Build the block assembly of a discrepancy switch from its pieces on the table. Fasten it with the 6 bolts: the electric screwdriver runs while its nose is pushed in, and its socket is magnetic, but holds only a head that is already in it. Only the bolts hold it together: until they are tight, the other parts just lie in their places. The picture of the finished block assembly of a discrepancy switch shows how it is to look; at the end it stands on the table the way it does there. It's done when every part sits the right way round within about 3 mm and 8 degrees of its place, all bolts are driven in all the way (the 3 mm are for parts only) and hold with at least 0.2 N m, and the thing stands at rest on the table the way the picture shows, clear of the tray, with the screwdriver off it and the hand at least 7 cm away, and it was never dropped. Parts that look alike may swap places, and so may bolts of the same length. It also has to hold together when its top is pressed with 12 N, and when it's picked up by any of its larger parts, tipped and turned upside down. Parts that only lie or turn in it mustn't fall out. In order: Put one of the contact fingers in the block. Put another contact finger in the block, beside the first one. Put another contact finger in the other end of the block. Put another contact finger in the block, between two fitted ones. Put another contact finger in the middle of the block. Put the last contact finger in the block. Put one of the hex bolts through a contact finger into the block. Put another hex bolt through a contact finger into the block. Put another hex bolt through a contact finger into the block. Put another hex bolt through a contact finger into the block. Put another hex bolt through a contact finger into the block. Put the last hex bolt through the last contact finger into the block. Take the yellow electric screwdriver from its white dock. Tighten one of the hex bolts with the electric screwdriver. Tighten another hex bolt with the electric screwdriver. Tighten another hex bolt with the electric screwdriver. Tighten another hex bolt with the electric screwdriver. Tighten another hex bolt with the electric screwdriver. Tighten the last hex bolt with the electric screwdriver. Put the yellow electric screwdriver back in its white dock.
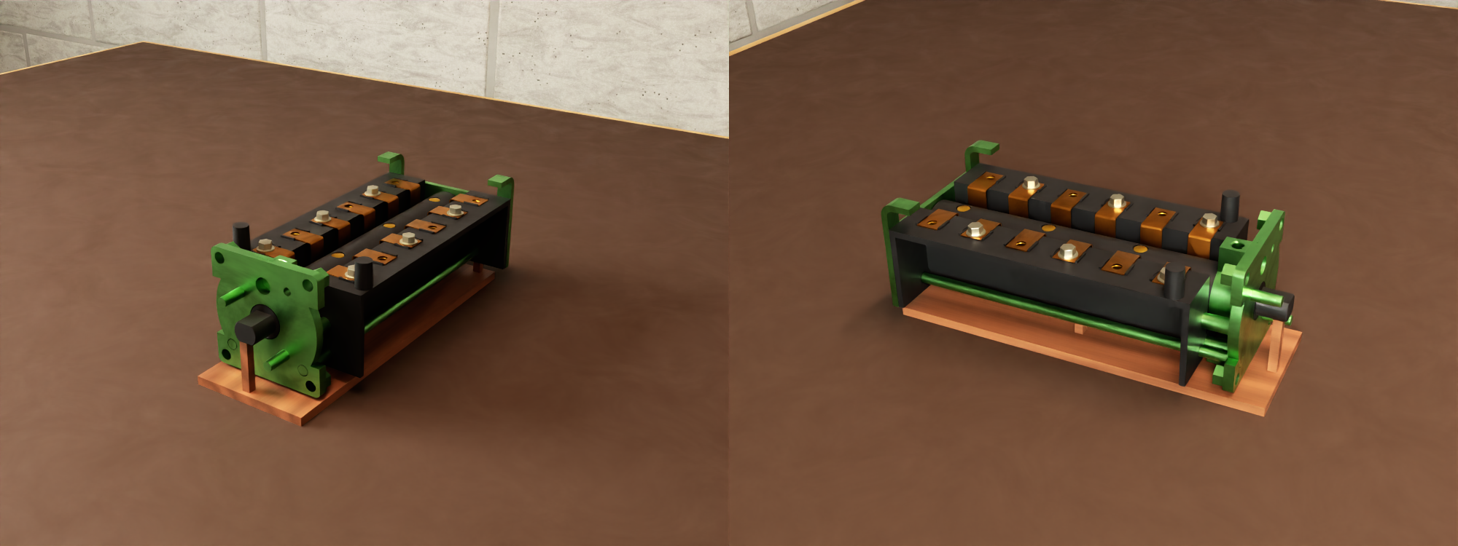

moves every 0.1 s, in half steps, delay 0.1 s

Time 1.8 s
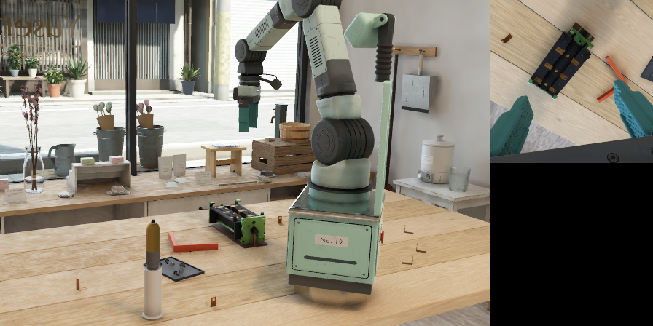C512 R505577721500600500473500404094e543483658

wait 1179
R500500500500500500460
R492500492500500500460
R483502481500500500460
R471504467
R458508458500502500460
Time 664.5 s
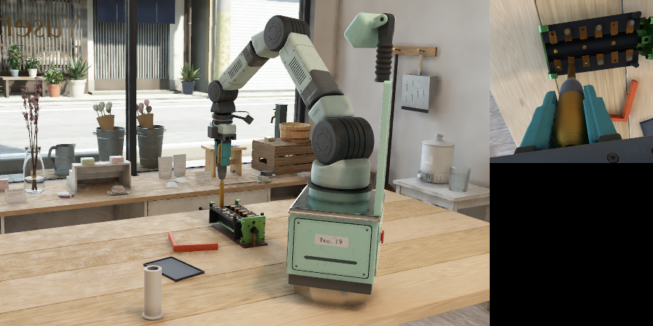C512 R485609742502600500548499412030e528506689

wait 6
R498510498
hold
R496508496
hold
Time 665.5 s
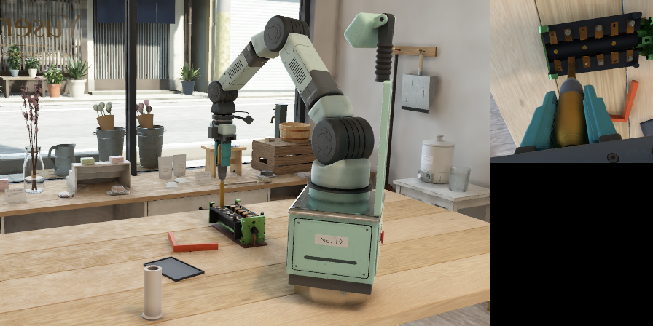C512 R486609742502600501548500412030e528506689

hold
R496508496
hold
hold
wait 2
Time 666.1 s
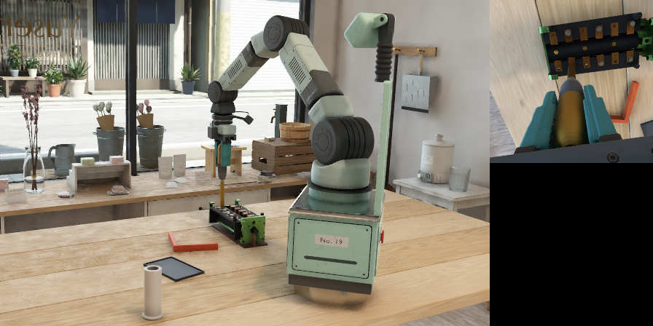C512 R486609742502600501548500412030e528506689

R496510496
hold
hold
hold
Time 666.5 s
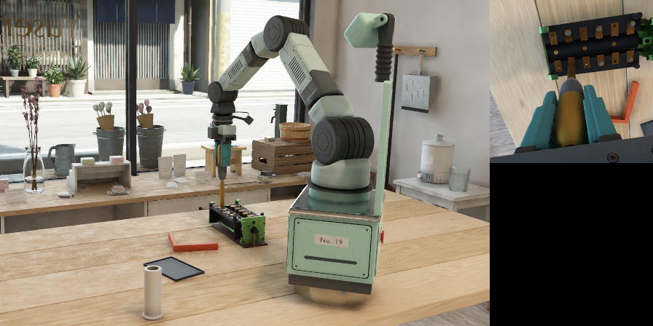C512 R486609742502600501548500412030e528506689

hold
hold
hold
hold
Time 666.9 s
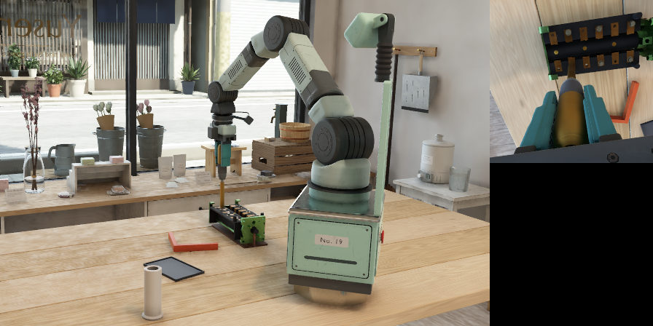C512 R486609742502600501548500412030e528506689

hold
hold
hold
hold
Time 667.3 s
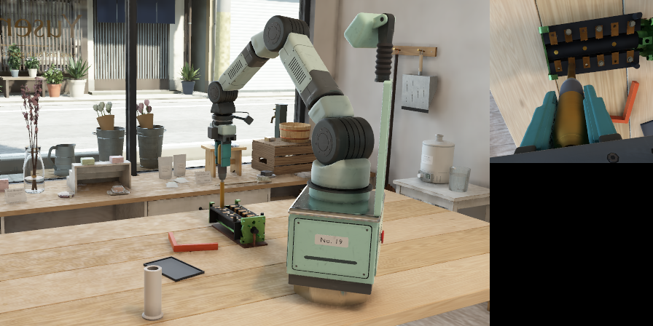C512 R486609742502600501548500412030e528506689

hold
hold
hold
hold
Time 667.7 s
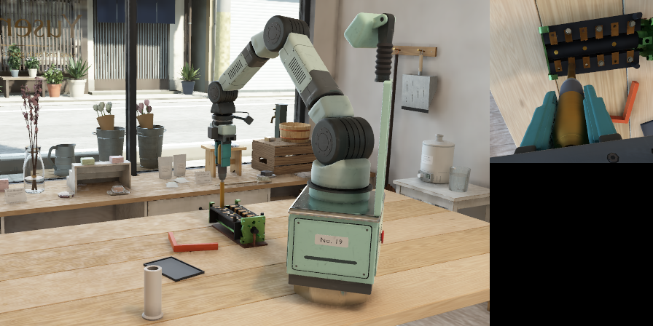C512 R486609742502600501548500412030e528506689

hold
hold
hold
hold
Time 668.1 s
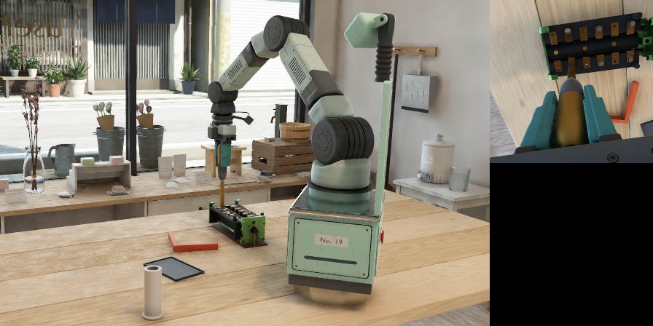C512 R486609742502600501548500412030e528506689

R494504496
R494496496
R494494496
R496498496
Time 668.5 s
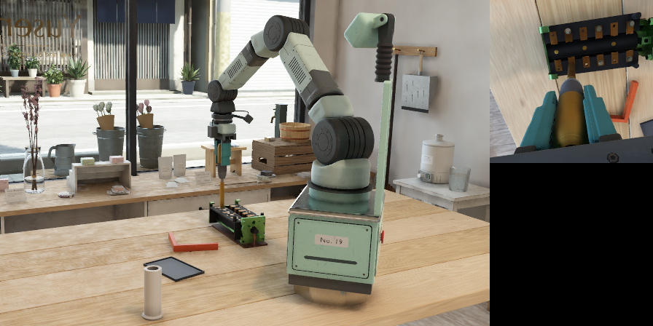C512 R485608742502600501548499412030e528506688

hold
hold
hold
hold
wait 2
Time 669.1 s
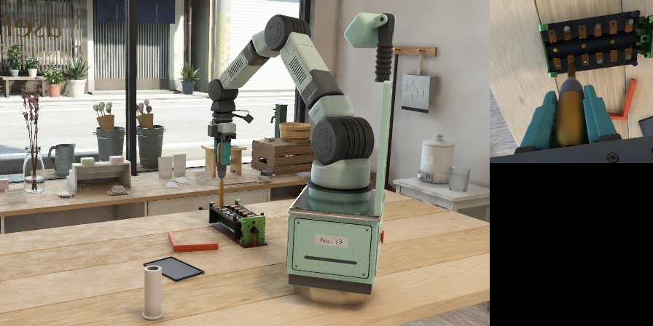C512 R485608742501600500548499412030e529506689

R496502498
R494500496
hold
R500500498
R504500500
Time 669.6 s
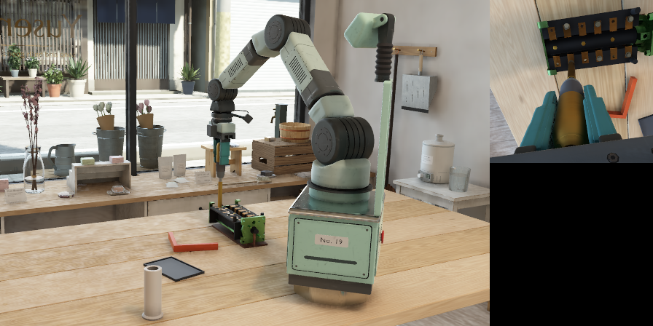C512 R485608741500600500548500412030e529505688

R504500502
R502500504
R500500504
R498500502
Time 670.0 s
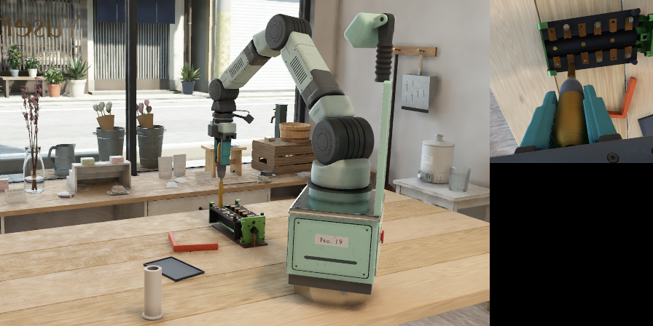C512 R485608742500600500548500412030e529506689

R496500500
hold
R500500500
R502500498
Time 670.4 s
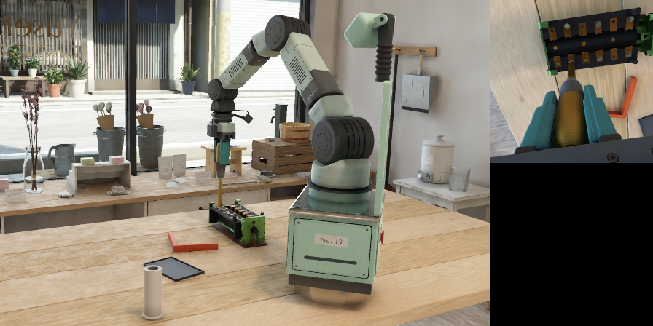C512 R485608742500600500548499412030e529506689

hold
hold
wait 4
R502502500
R504502502
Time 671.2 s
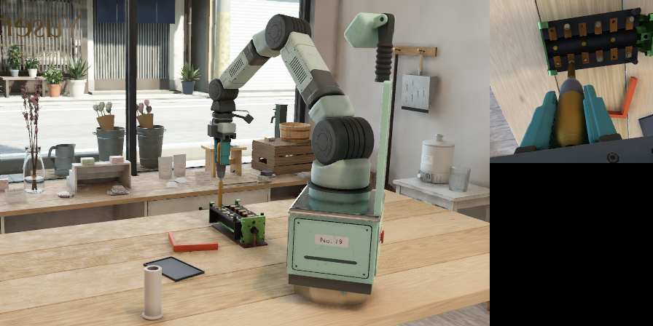C512 R485608742500600500548500412030e529505689

R506500502
hold
R500502502
R496500502
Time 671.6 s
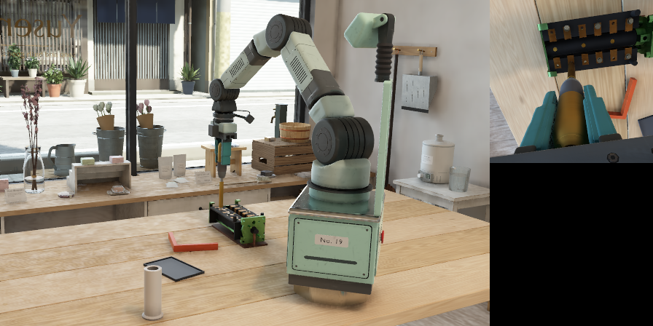C512 R486608742500600500548500412030e529506689

R496500500
R498502496
R500500496
hold
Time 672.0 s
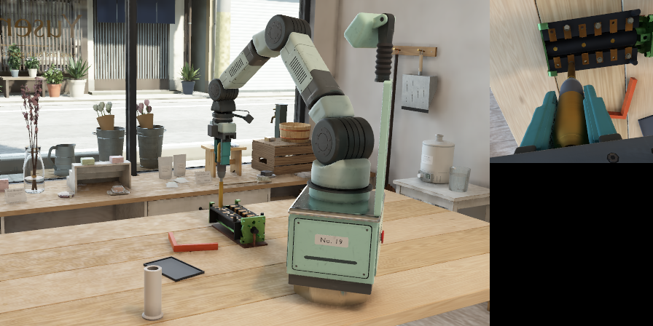C512 R485608742500600500548500412030e529505688

R502500498
R502502500
R500502502
hold
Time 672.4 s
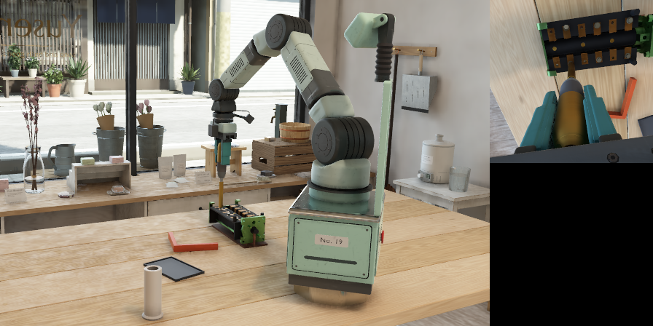C512 R485608741500600500548500412030e529505688

hold
hold
hold
hold
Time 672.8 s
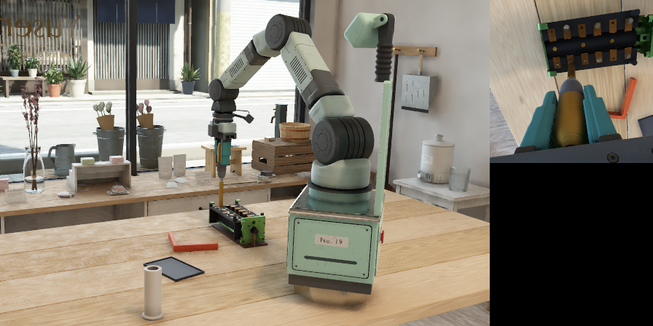C512 R485608742500600500548500412030e529505689

hold
R500500500
R500488500
R500474500
R496466498
R490470496
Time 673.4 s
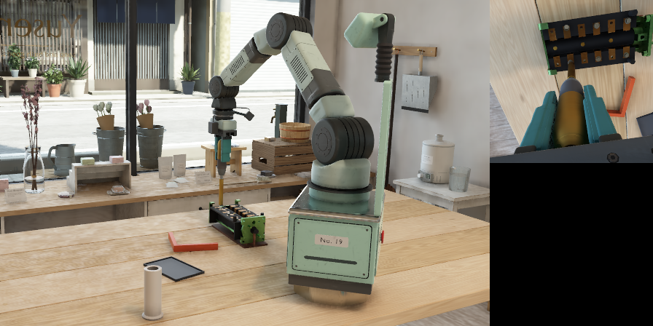C512 R485604741500600500548500412030e530504687

R486488495
R486504493
R492508496
hold
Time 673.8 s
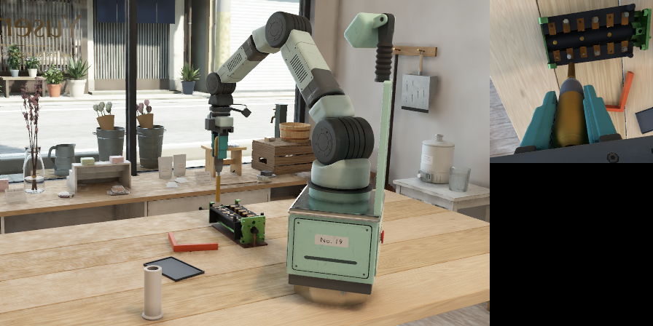C512 R483603740500600500548500412030e529504687

R500498500
hold
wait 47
R502500502
R504502504
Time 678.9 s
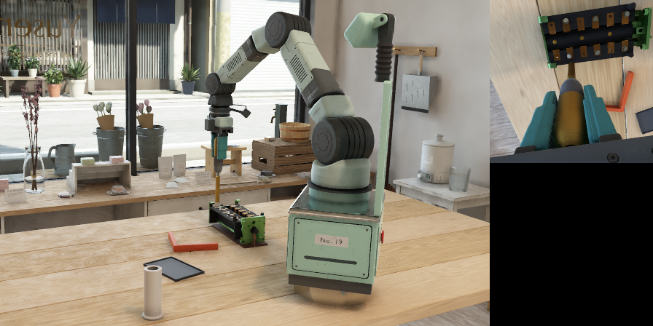C512 R483603740500600500548500412030e529504687

R508506506
R512508508
R510510510
R506512508
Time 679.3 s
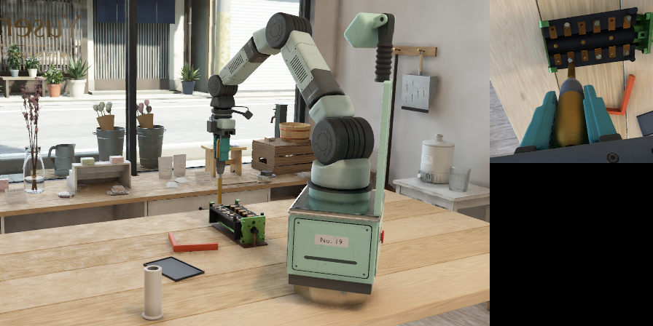C512 R485605742500600500548500412030e530505688

R504510504
R504508502
R502506500
R500504500
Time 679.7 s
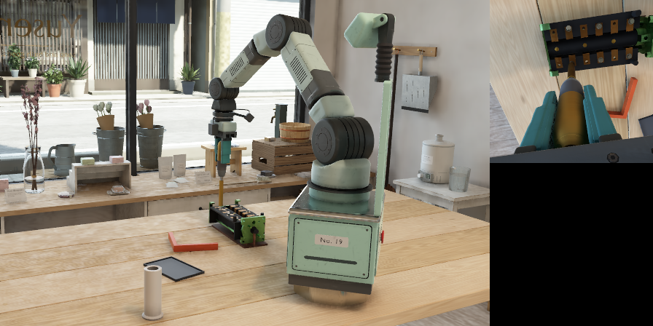C512 R485607743500600500548500412030e529506689

R498502500
R500502500
hold
hold
